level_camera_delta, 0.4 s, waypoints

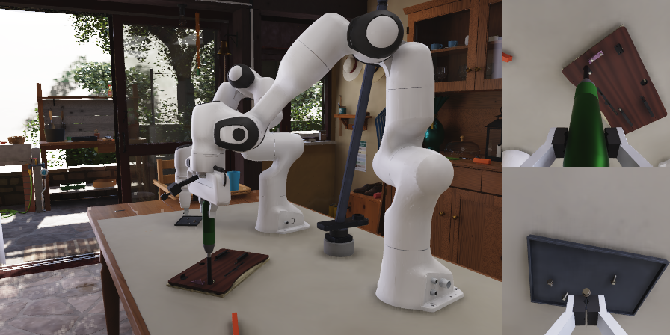R -285 439 1819, 0 100 -1, -10 1 99, 2. L -117 268 1110, -3 100 0, -49 -1 87, 33. Camera 487, 0 14 99, 100 1 0

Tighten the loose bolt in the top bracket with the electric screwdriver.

R476479453499532491498 L500499500500500500467
